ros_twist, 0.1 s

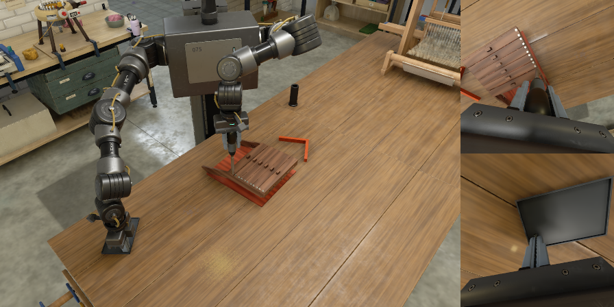R 658 -393 15, 0 0 -100, -98 19 0, 1. L 453 7 222, 0 0 -100, 0 -100 0, 35. Base. Camera 1377 -139 1008, -74 11 -66, 17 98 -3

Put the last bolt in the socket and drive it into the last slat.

right_twist: {linear: {x: 0.000, y: 0.000, z: 0.000}, angular: {x: 0.00, y: 0.00, z: 0.00}}
right_gripper: {position: 0.001}
left_twist: {linear: {x: -0.002, y: 0.004, z: -0.012}, angular: {x: 0.00, y: 0.00, z: 0.00}}
left_gripper: {position: 0.025}
cmd_vel: {linear: {x: 0.000, y: 0.000}, angular: {z: 0.00}}
